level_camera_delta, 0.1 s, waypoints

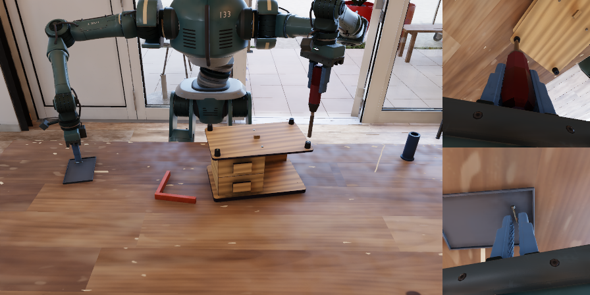R -514 722 1107, -1 100 0, -34 -1 94, 9. L 264 388 949, 0 100 0, -56 0 83, 31. Base. Camera 753, 0 53 85, 100 0 0

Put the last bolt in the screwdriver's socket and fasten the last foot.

R500508500500499500499 L501500501500500501469 B500500500
